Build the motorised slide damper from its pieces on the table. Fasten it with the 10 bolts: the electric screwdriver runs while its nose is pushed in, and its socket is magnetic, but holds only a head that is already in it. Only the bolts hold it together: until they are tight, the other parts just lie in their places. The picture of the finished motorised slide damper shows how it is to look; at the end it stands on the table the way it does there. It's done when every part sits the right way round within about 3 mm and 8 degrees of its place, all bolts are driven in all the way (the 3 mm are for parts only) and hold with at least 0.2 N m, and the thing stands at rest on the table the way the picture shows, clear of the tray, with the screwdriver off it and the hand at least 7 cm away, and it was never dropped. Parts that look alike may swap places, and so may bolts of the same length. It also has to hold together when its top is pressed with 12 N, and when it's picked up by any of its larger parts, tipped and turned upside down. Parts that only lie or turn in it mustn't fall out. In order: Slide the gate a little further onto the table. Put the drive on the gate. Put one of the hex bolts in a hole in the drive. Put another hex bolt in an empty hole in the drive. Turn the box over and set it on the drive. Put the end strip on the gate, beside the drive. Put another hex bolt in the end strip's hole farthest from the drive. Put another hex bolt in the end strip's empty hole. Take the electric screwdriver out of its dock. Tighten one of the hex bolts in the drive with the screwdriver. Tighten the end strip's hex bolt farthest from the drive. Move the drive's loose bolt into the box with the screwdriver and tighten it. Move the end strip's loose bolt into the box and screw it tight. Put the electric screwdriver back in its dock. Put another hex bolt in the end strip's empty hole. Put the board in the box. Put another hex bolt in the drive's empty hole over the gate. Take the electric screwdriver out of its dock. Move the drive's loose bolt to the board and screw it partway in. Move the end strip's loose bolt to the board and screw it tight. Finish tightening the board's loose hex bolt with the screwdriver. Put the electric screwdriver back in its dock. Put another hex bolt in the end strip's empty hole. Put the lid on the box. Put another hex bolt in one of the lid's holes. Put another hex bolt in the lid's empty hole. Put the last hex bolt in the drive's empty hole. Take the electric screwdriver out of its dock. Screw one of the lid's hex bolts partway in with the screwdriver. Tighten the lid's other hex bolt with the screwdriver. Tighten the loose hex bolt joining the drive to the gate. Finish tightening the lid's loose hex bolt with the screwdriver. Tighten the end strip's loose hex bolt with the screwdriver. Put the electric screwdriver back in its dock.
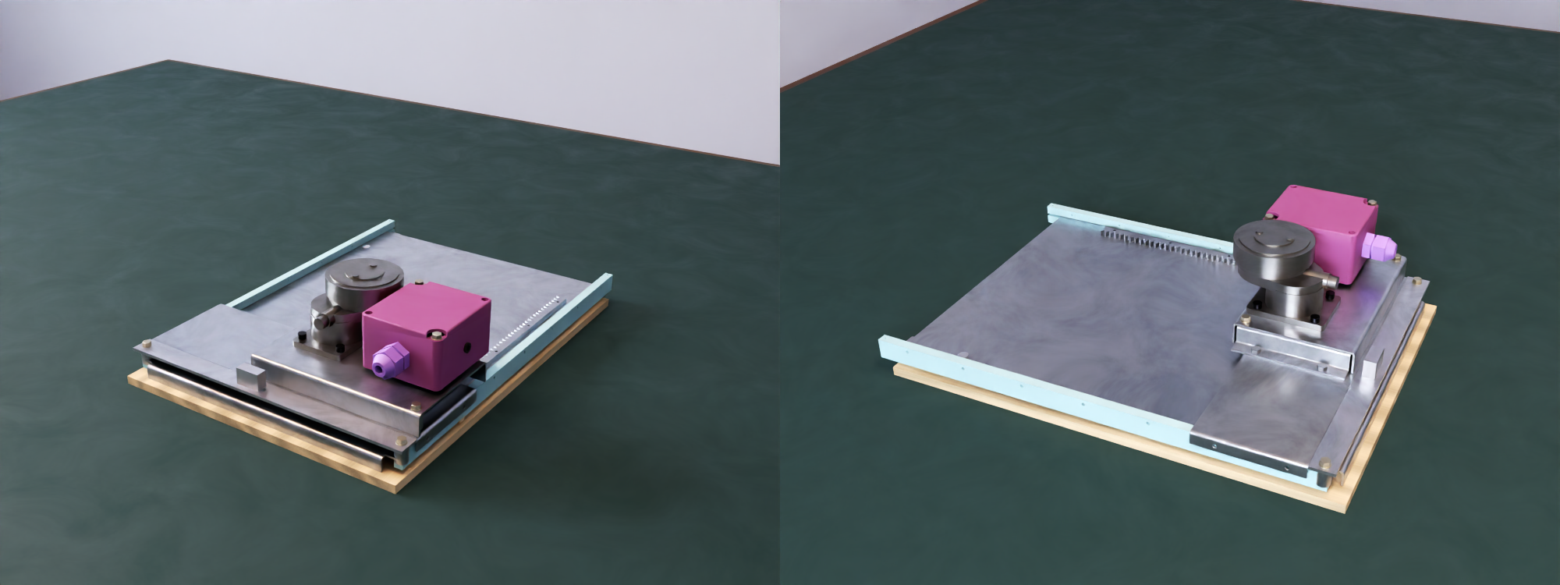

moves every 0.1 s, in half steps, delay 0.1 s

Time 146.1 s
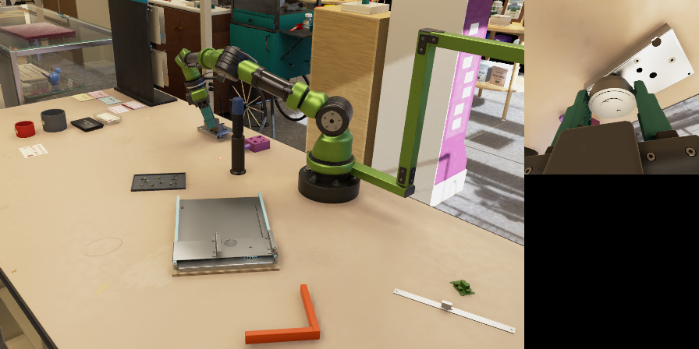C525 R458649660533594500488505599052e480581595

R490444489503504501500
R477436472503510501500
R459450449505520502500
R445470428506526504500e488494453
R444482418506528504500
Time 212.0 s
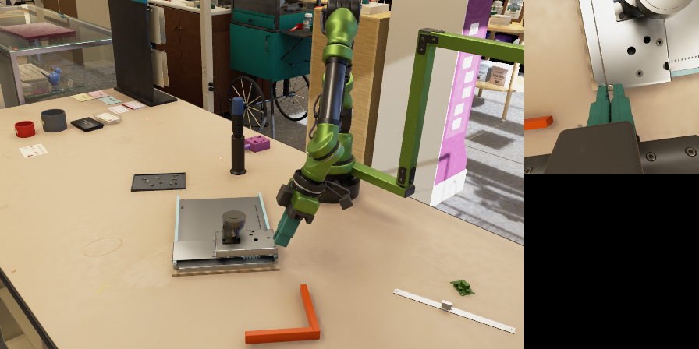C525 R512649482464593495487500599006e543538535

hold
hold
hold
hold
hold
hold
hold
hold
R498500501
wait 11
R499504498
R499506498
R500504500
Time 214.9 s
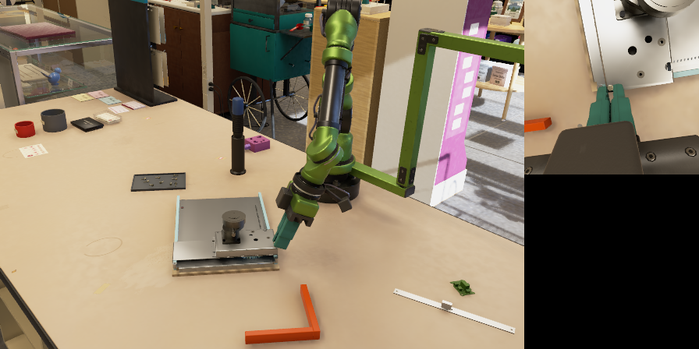C525 R511651482464593495487500599006e543538534

R500504500
R500504500
R500504500
hold
R500500500
hold
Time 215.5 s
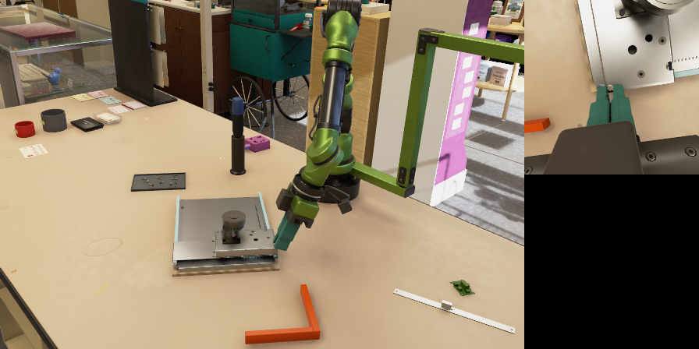C525 R512652482464593495487500599006e543539534

hold
hold
hold
hold
hold
hold
hold
hold
hold
R500500500500500500514
R500500500500500500504
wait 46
R500494500
R500482500
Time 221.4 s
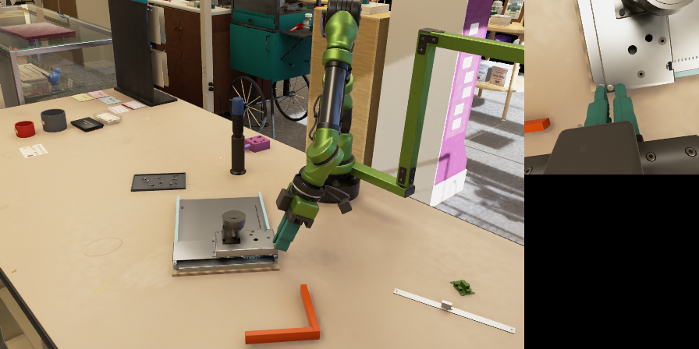C525 R512652482464593495487500599010e543539534

R498470513504496499500
R492460537513490495500
R484460563525484491540
R472468584532478489500
R466478597534474488500
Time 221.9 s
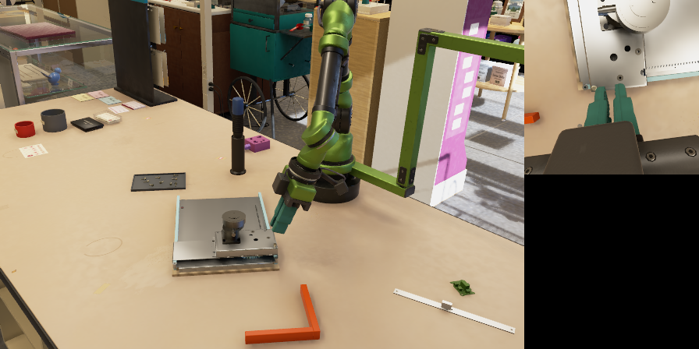C525 R510643490467594502480491597010e542535543

R461488600535472486500
R456492598536472483500
R449494598534474482500
R445494598533474480500
R440494595533472480500
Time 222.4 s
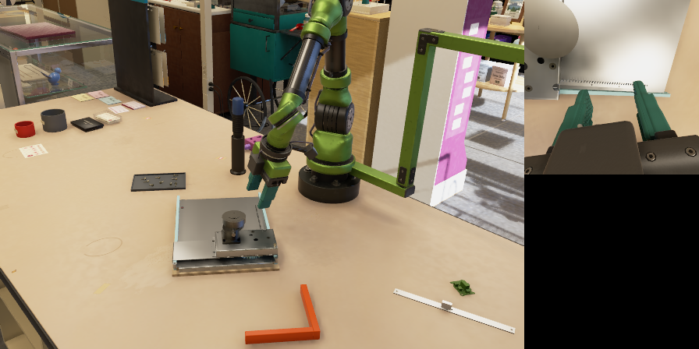C525 R498639516477594525453466582050e539532551

R435494588533472478500
R432496583532474476500
R426500581532476476500
R423502578531476474500
R419502573529476473500
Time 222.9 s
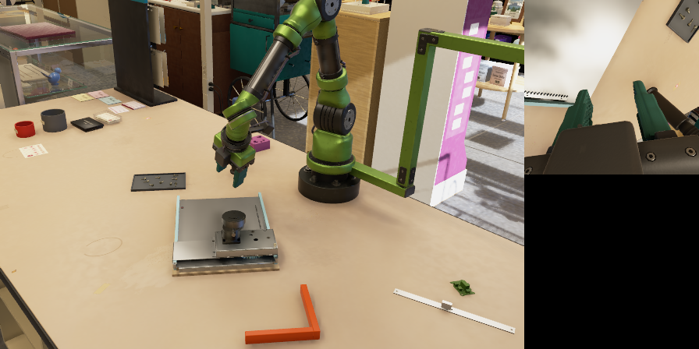C525 R479638540488586549427459555050e530535548

R418502569528476471500
R417502565528476471500
R415504561527478469500
R414508557525480468500
R411512554525482468500
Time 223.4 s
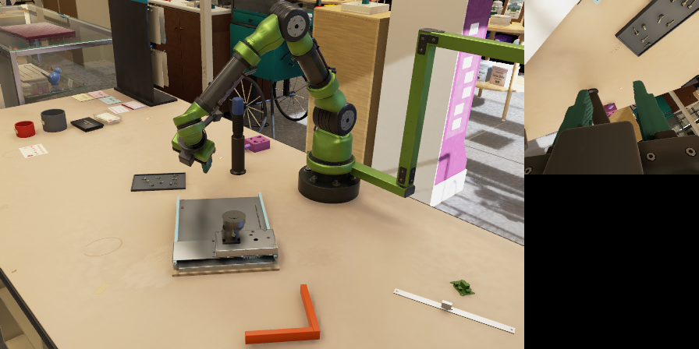C525 R456639559498572569408471527050e512545540

R412516550523482469500
R413522543521484469500
R427528534518486473500
R456532520513490483500
R481526507506494492500
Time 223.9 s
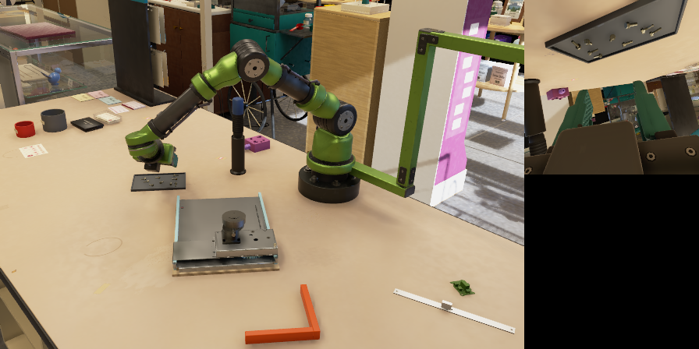C525 R433644571506556583401497510050e492566535

R494514500
hold
hold
hold
hold
hold
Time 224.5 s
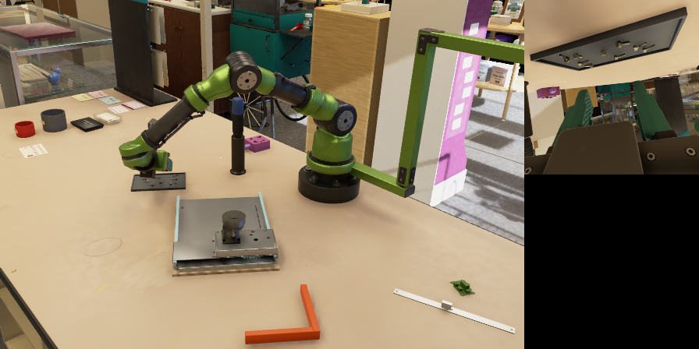C525 R431648572506553584400500507050e489571534

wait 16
R500502500502502499463
R500510500502512499500
R503516501500522500500
R503516501500526500500
R502516499500528500500
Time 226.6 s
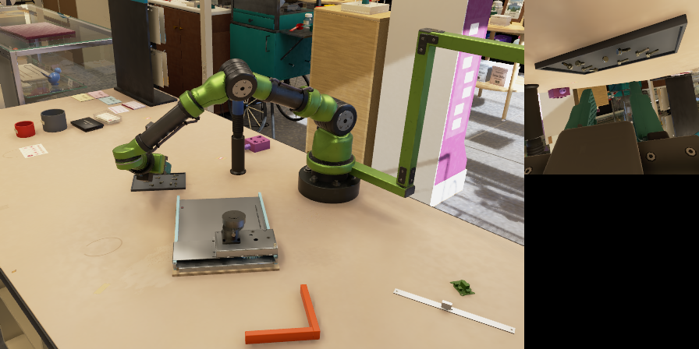C525 R431650572516553584402500519034e487575534

R502516499500530500500
R502518499500528500500
R502522499500518500500
R500522500
R500518500
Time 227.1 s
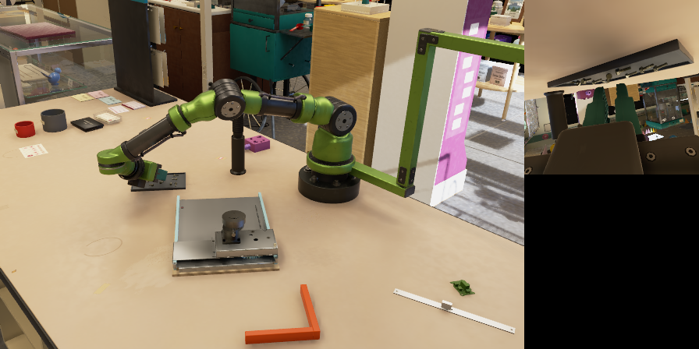C525 R432655572534552578408500540013e480588536

R500512500
R500508500
R499508498
hold
R500502500
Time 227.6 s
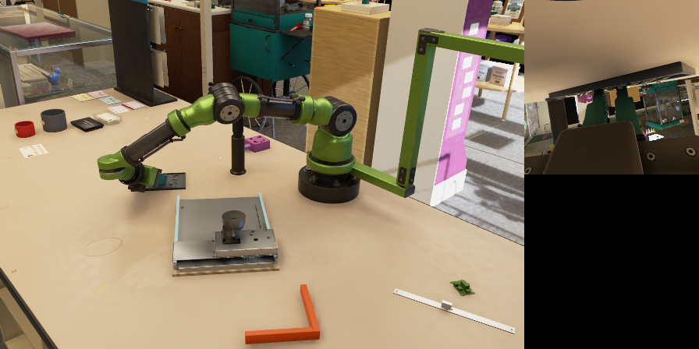C525 R431658572534552578408500539013e480590536

R500502500498500501487
hold
R500502500500500500500
hold
hold
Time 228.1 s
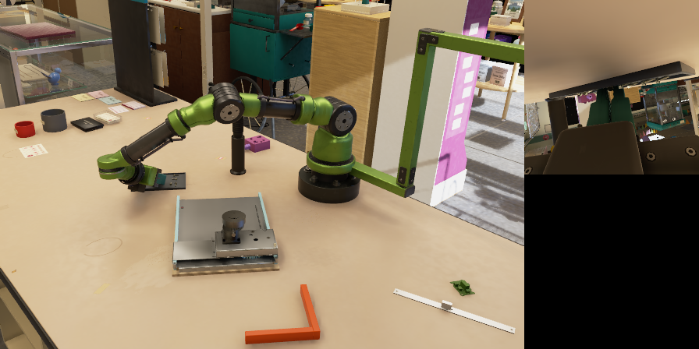C525 R431658572534553578408500540006e480590537

hold
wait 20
R500494500
R500482500
R499468485489496493500
R499460462475488483500
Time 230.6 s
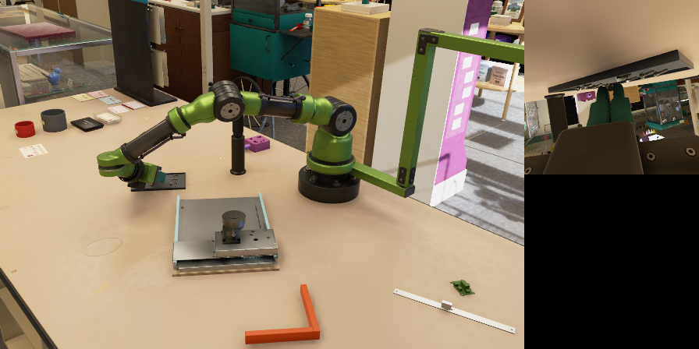C525 R431655571534553578408501539006e480589536

R502460434462482475500
R508468408452476470500
R515476397447470470500
R520482393446468472500
R529486395445466475500
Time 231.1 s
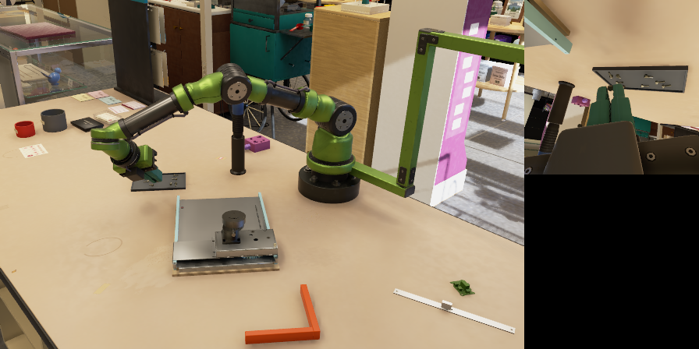C525 R434646549534573559407536510006e484578537

R538488396443464477500
R547490399444462479500
R553492403443460484500
R561492409445458487500
R571494412445458489500
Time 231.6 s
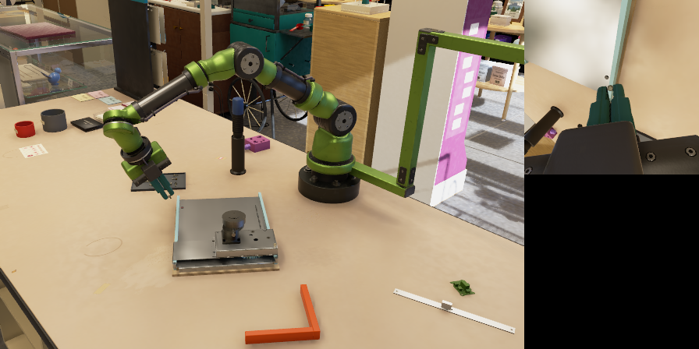C525 R447644521535590528423544454006e490565539

R577494418445458494500
R577494422446458498500
R577498429449460501500
R576504438454464501500
R559512456465474504500
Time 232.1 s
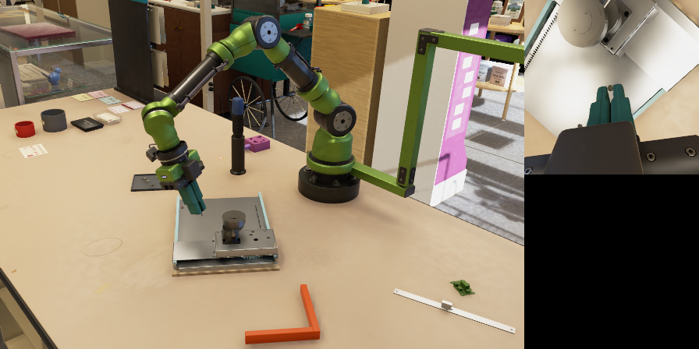C525 R469643500534594495452513413006e499551548

R534522475480484503500
R513524489490492501500
R503518497
R500510500
R500504500
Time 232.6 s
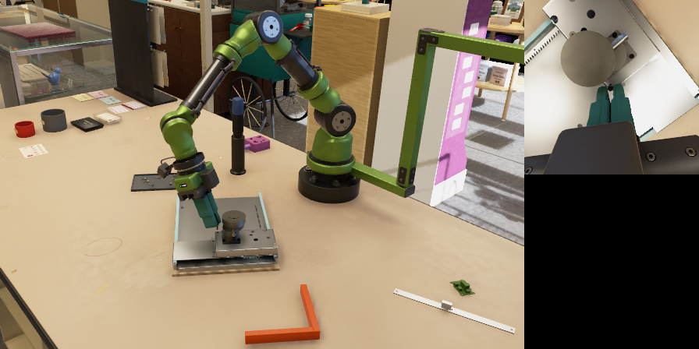C525 R475648495534593486462499407006e500550550

hold
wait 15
R500502500
R503506501
R503508501
R502506499
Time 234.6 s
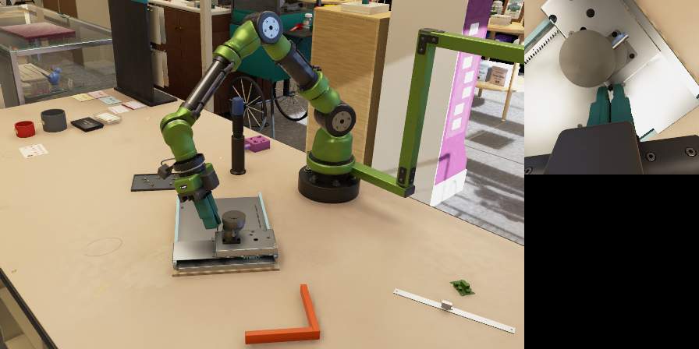C525 R476649495534593486462500407006e499550550

hold
R500500500
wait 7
R500502500
hold
R500504500
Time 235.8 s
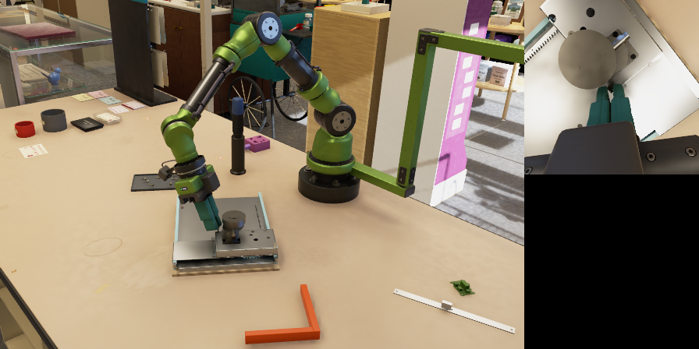C525 R476649495533593486462499407006e499550550

hold
R500502500
R500502500
R500504500
R500504500
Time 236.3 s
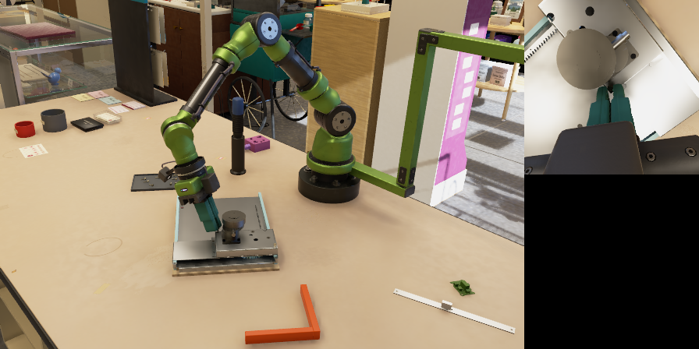C525 R476650495534593486462499408006e499551550

R500504500
R500504500
R500504500
R500504500
hold
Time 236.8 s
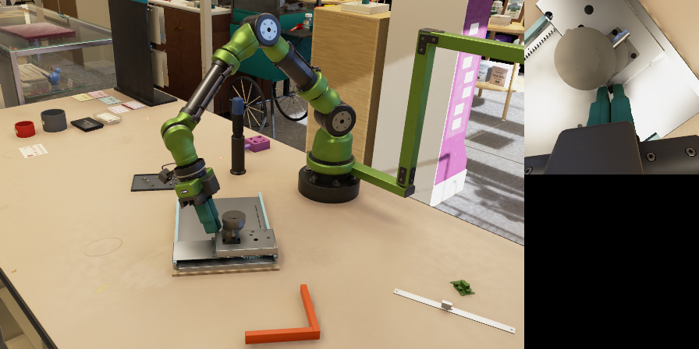C525 R476651495534593486462500407006e498551550

hold
hold
hold
hold
hold
hold
hold
hold
hold
R501502502
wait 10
R501502502500500500514
R501502502500500500504
hold
hold
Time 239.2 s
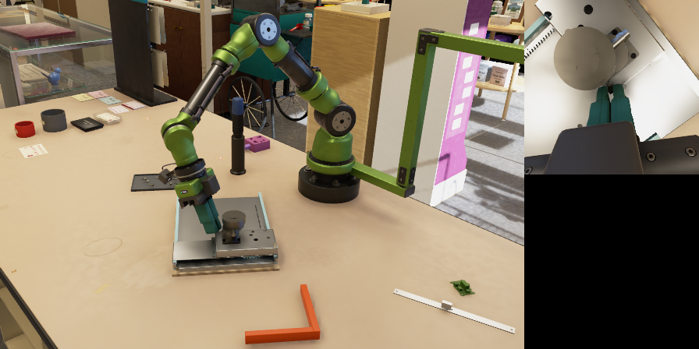C525 R476651495534593485462499408006e498551550

R501502502502500499500
hold
hold
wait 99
R500494500
R500482500
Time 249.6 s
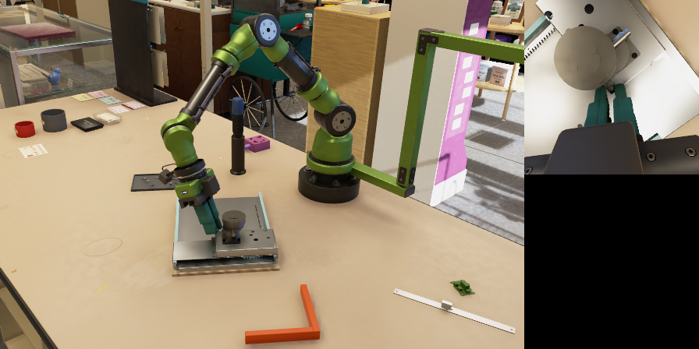C525 R476652495534593486462500408010e498551550

R499468503502506499500
R496452506508516497500
R488442513515532495540
R476436528523548492540
R465436544526560491540
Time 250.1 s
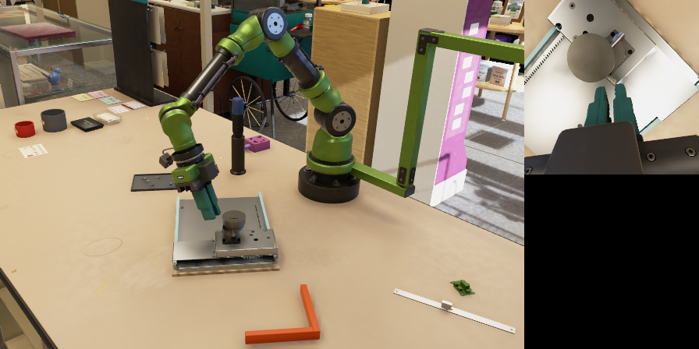C525 R474641497534593487450506414010e503547551

R460444556529566492540
R458454563531568491540
R458462568531568491540
R460468573532568493540
R461472577532568493531
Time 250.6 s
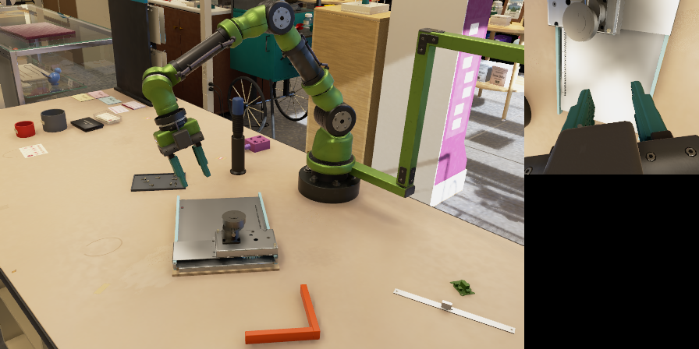C525 R463627512534594492411529464053e506544553

R463474576530568494500
R466478578530568496500
R468482579530568496500
R475486579531568498500
R479488579531566498500
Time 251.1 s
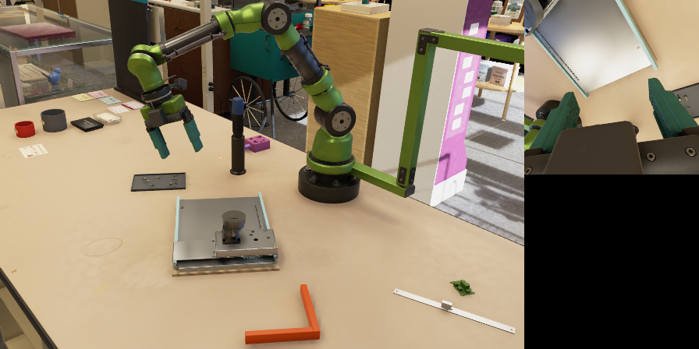C525 R453620534534594497412533535084e505544556

R482488581531566498500
R486490581532568500500
R495492582532568501500
R501494582532568501500
R507498582530568502500
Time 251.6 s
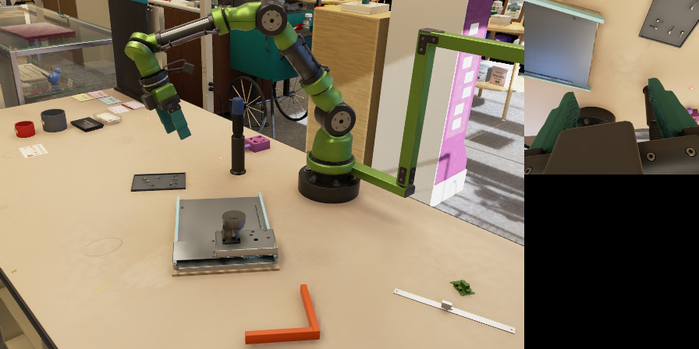C525 R449617556534594503455514588084e504544558

R512502583530568502500
R516502581531568504500
R519504578531568504500
R523504577532568506500
R526506576532568506500
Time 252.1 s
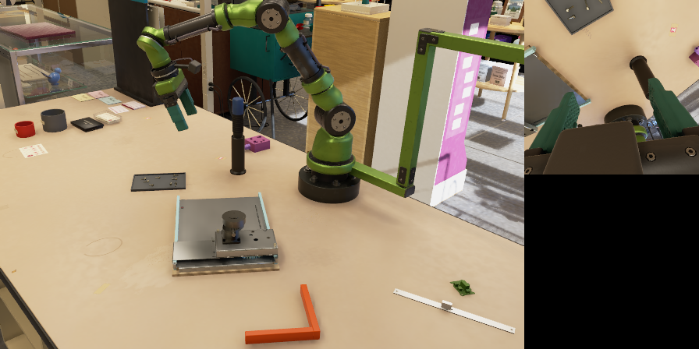C525 R452617579534594508519485597084e506543561

R533510575532568506500
R538514578532568508500
R539512575531568510500
R542512572531568510500
R548518570531566510500
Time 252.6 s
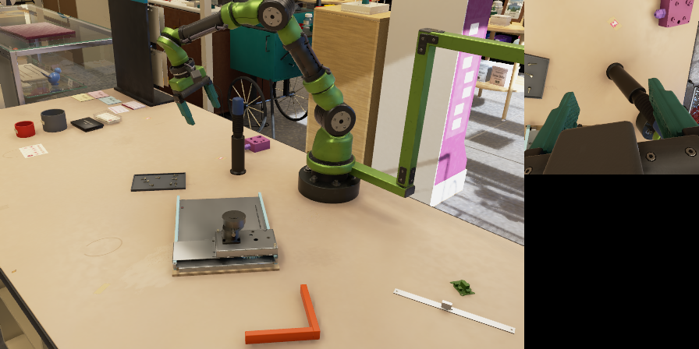C525 R461620600534593513574465557084e508541562

R552522569531566510500
R551524567531568510500
R552528564532568512500
R554534564532566514500
R557540561532566514500e481512494
